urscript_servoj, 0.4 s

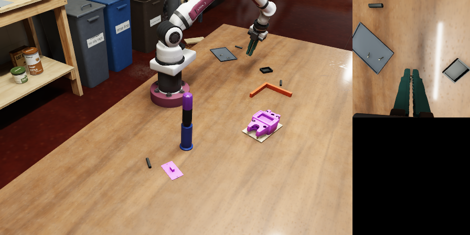R joints -60 50 80 3 63 128, 182 448 833, -24 11 -96, 96 -9 -25, 5. Camera 630 -968 1528, -42 68 -61, 85 53 0
servoj([-1.0511, 0.8673, 1.3891, 0.0471, 1.0932, 2.2255])
rq_move(240)

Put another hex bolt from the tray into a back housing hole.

servoj([-0.7728, 0.8656, 1.4038, 0.1927, 1.1922, 1.8323])
rq_move(255)
